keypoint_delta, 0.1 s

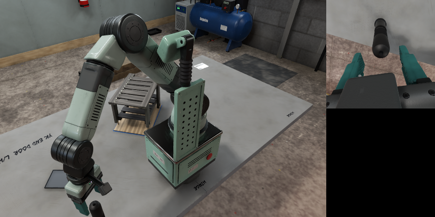R -229 638 370, 0 100 0, 37 0 93, 64. Camera 1644, -1 61 79, 100 2 0

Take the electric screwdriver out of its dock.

R500524500503501499503500499
